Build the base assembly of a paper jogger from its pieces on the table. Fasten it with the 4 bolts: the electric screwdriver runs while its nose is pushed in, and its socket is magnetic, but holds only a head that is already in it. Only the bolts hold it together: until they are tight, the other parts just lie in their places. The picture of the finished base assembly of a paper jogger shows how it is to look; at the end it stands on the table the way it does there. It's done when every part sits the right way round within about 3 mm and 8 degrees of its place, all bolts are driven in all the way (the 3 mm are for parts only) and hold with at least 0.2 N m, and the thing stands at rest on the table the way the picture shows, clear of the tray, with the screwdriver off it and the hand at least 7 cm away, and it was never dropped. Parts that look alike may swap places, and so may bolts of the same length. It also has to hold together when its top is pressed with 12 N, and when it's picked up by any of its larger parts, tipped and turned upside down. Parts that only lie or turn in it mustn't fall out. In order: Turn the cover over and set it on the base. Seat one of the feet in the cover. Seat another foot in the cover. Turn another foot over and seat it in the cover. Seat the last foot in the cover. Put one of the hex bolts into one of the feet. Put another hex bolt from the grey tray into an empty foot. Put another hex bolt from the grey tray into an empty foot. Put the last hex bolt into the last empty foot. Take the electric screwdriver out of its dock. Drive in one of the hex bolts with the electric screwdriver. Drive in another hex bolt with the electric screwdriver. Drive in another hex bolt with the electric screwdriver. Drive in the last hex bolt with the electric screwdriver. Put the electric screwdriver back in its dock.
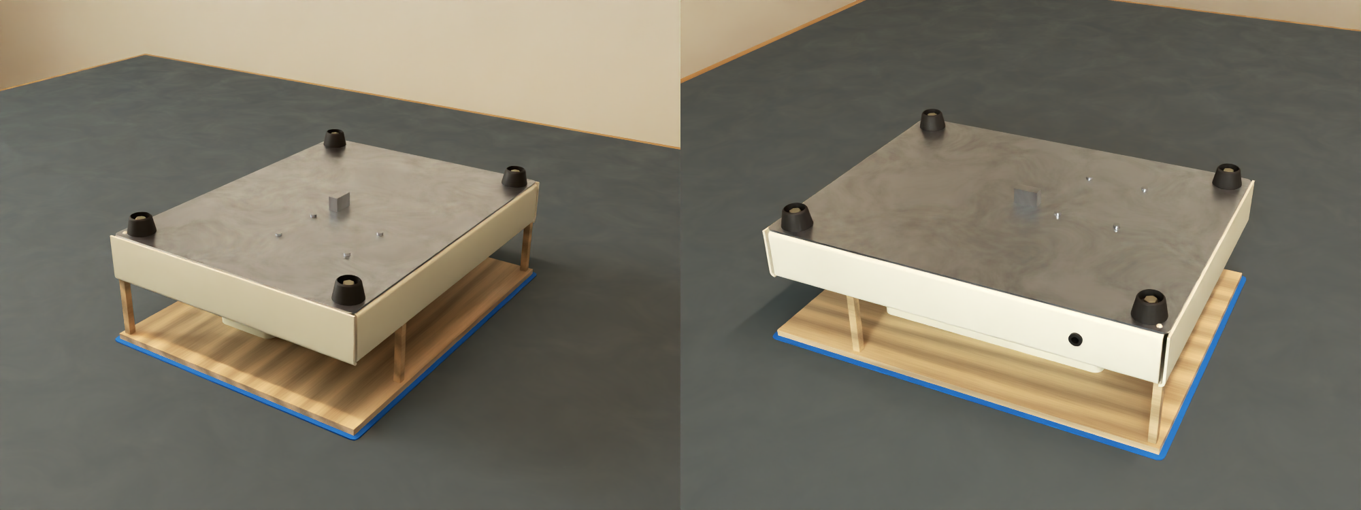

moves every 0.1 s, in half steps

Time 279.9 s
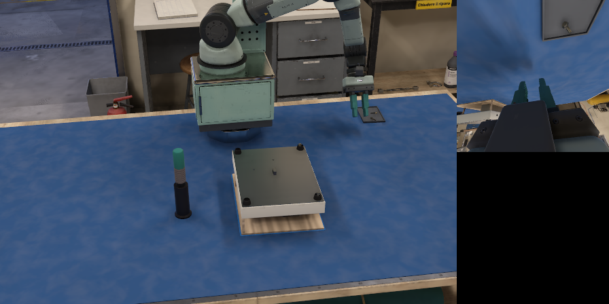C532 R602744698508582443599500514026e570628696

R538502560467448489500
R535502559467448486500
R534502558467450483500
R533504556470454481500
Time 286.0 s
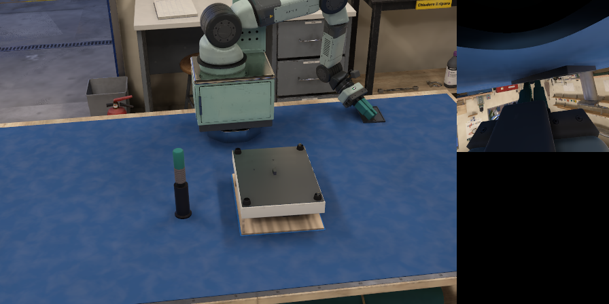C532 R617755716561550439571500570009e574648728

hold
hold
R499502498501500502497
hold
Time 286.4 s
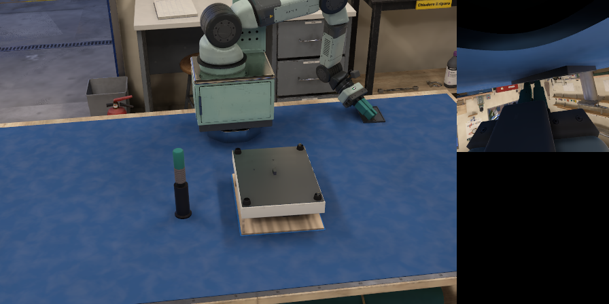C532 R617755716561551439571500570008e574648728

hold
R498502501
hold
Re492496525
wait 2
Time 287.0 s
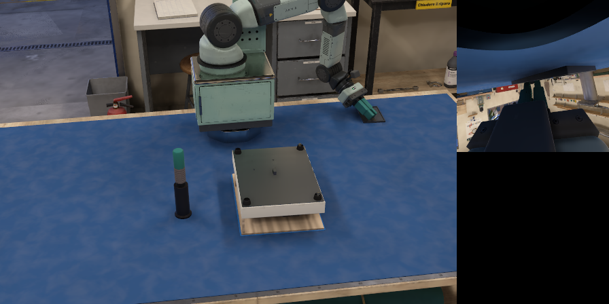C532 R617755716561551439571500570008e573647731

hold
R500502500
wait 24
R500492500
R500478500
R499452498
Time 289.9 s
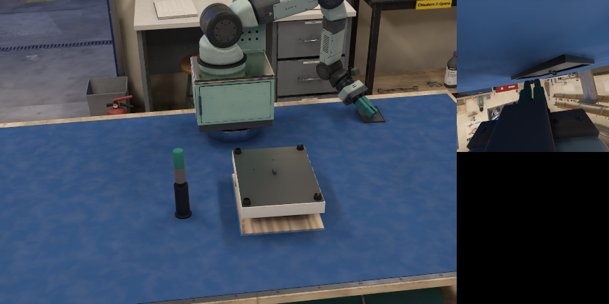C532 R617752716561551439571500571008e573645730

R498426494501502502500
R494412481505504503506
R486410465511504509500
R477420446516508515500
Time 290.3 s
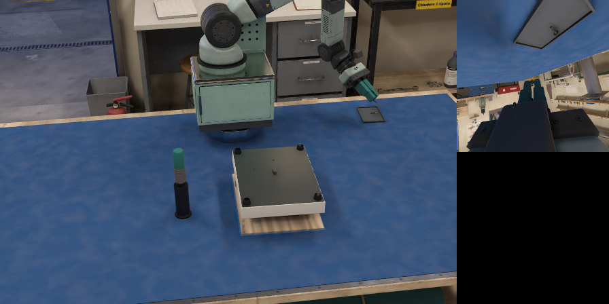C532 R615733711557557441572499569008e568626724

R471436427521512521500
R467456412525512523500
R462474406529512525500
R457488405531514526500
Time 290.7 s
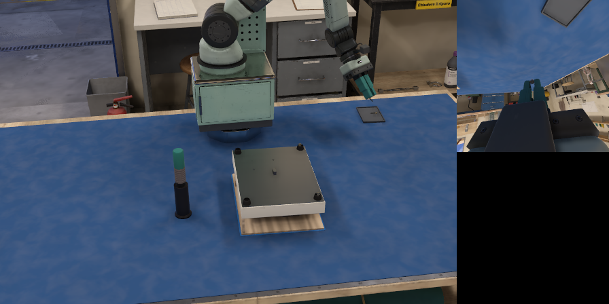C532 R607725692540577450579499562008e558607704

R456496403532516525500
R450502408531514524500
R443504409531514521500
R438504416530516519500
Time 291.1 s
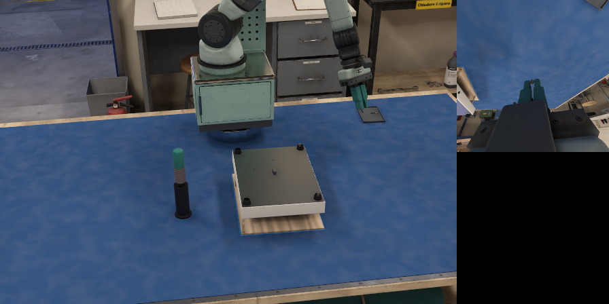C532 R596725672521592467585499552008e548599686

R433504416530516519500
R429504424530514516500
R425502425530516516500
R419502430529516515500
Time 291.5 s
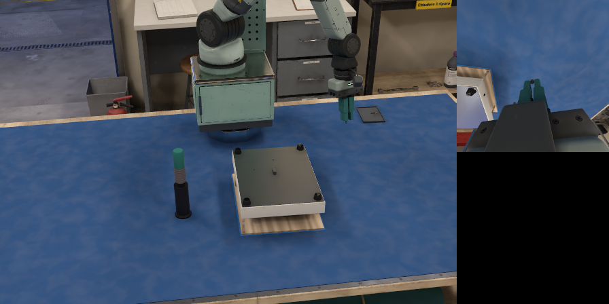C532 R580725655507599486591499541008e535598664

R414502431530516514500
R410502435529516512500
R409500441525516510500
R406500446523518509500
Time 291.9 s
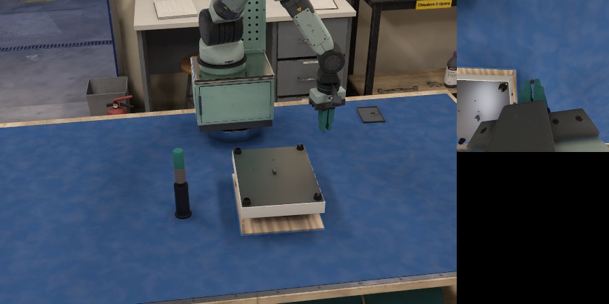C532 R561725642499600506596500529008e515601645

R403500449525518508500
R401500453524518506500
R401500459521518506500
R398500467518520506500
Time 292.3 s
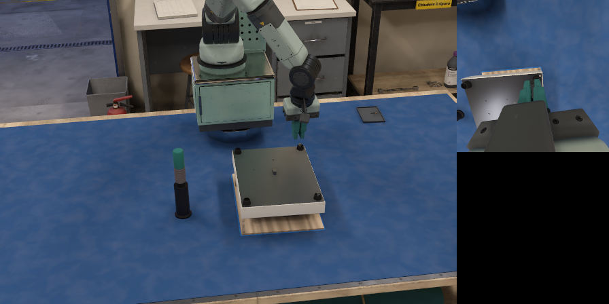C532 R539725632497597523599499516008e494605635

R393500471517520504500
R394500478515518503500
R395498482513520502500
R397498488508520501500
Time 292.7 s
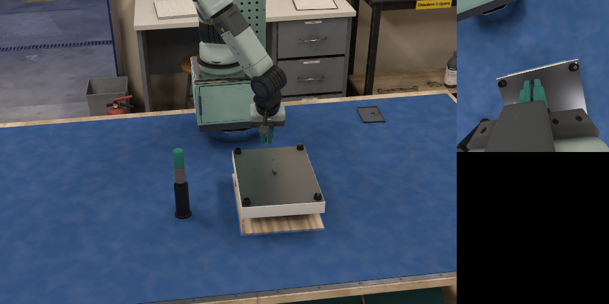C532 R516725628500594534600500500008e475606635

R400500494507518499500
R412504499506516500500
R433510502503514500500
R456516501501510502500
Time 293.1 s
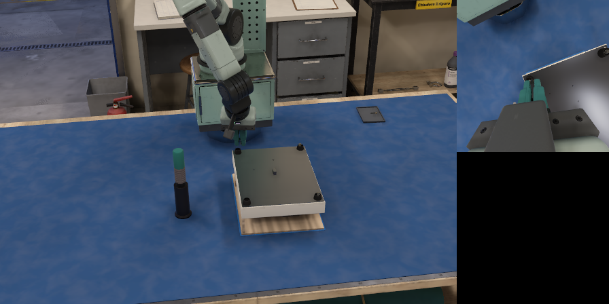C532 R498726627505593537599499488008e461606639

R483520502
R497516500
hold
hold
hold
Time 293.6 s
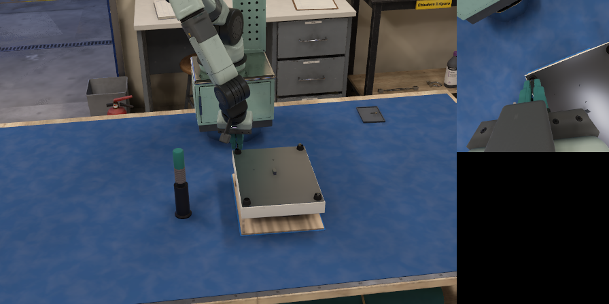C532 R497729627504593537599500488008e460608637

hold
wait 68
R498502501498500501500
R498506501
R500506500
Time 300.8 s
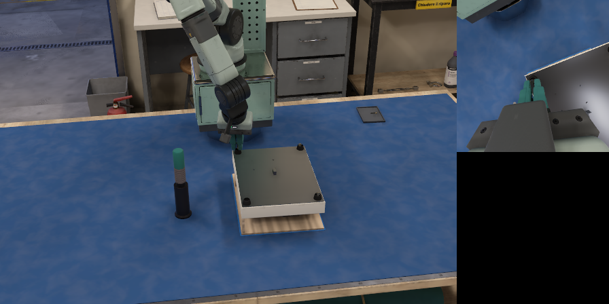C532 R497730628504593536599501488008e460608637

R500506500501500502500
R500506500
R500506500
hold
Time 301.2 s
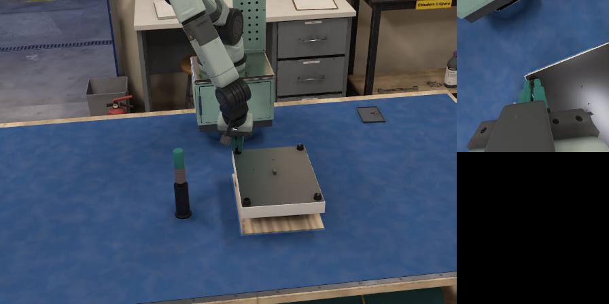C532 R497731628503593537599501488008e461609636

R500502500
hold
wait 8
R500500500497500500500
hold
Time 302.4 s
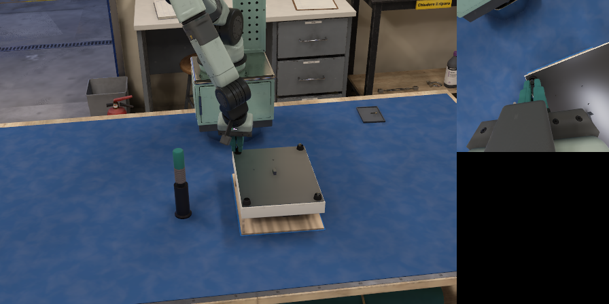C532 R497731628503593535599501488008e461609636

hold
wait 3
Re493504501
hold
hold
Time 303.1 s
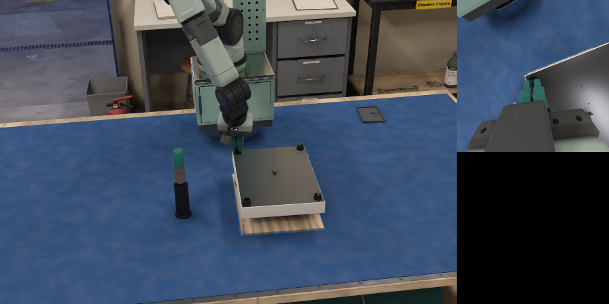C532 R497731628503593535599501488008e460609636

hold
R500504500
R500506500
R499506498
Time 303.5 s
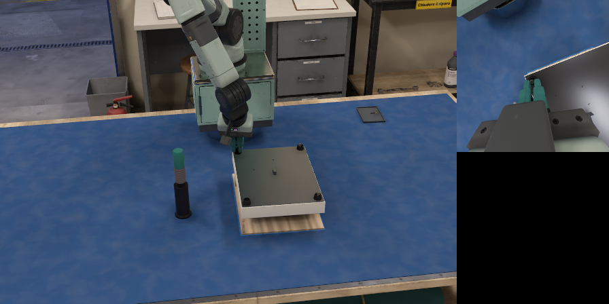C532 R497732628503593535599501488008e460609636

R499506498
R500504497
R502504499
R500504500
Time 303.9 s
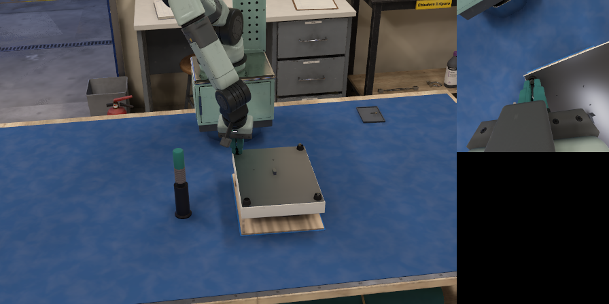C532 R497733627503593535599501488008e460610635

hold
hold
R500500500501500502514
R500500500501500502509
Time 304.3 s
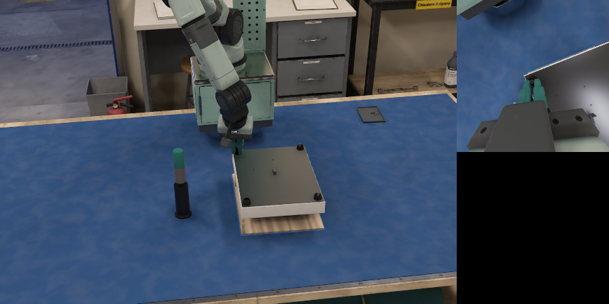C532 R497733627503593536599502488008e461610635

hold
hold
hold
hold
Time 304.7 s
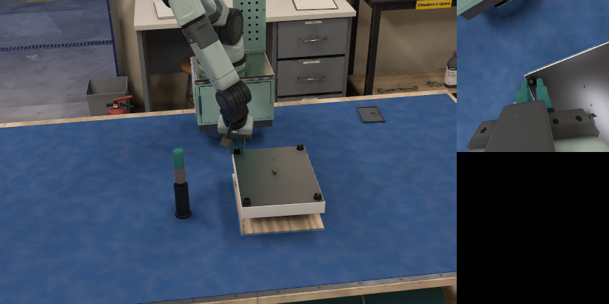C532 R497733627503593536599502488017e461610635

hold
hold
hold
hold
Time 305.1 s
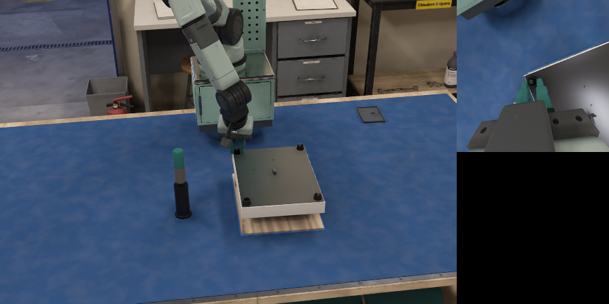C532 R497733627503593536599502488017e461610635

hold
Re490506501
hold
hold
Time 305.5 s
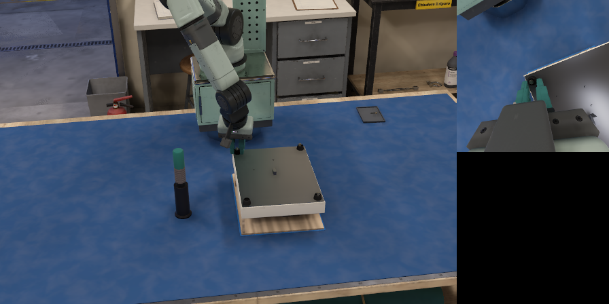C532 R497733627503593536599502488017e459611635

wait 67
R500498500
R502486499
R510476499497504500500
R537476500493512501500
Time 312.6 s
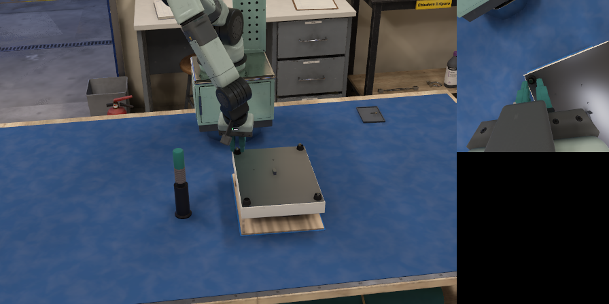C532 R498730627503594535599502487017e460609637

R567480501489522502500
R590488504486530502500
R603496506484536503500
R601502510484536506500
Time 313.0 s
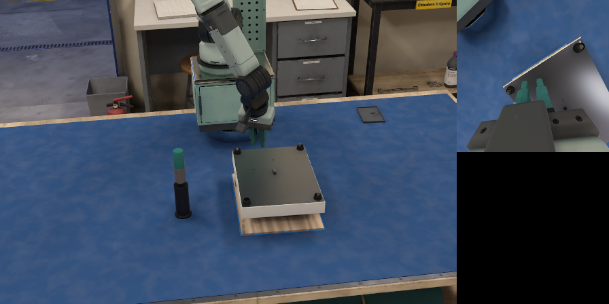C532 R516728628507597524594501466017e473603638

R605502515484536506500
R603500522485534507500
R599500526485532507503
R598500531485532507500
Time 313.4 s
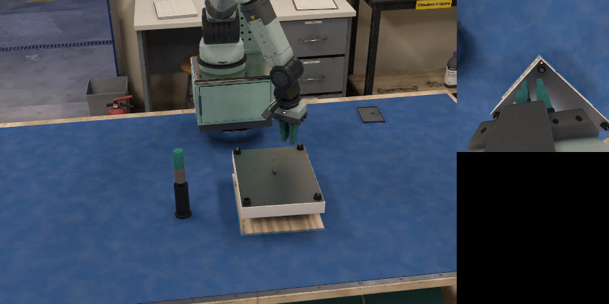C532 R539728632506599511582501443017e498599642

R598500537487532509500
R595500543488532510500
R590500546489530512500
R590500552491530511500
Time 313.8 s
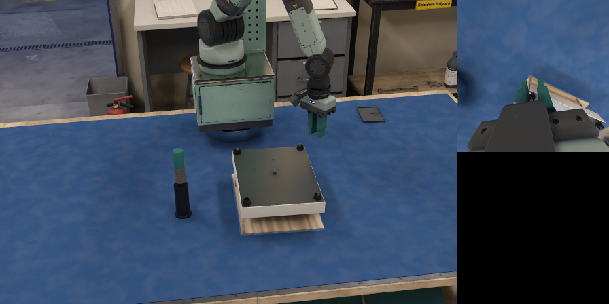C532 R560728641500600501566501425020e524597654

R584500557491528511500
R585500564491528511500
R582500564492528512506
R577500565492528512500
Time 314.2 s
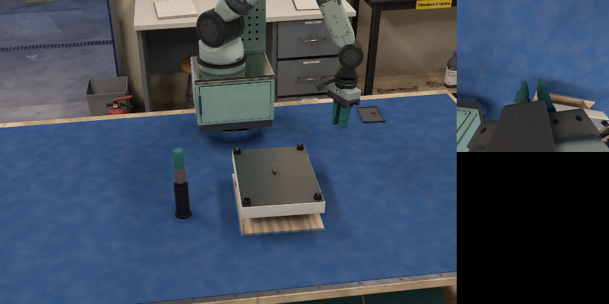C532 R578728654491600496548501412021e542600668

R571500571494526511500
R570500575496526511500
R565500576496526511500
R562500578496524511500
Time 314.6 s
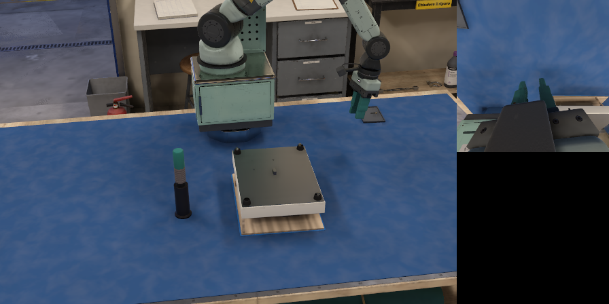C532 R593728671481598495529501404026e554607680

R560500583496524511500e547538557
R559500587496524511500
R553500589498522510500
R549500590499522511500
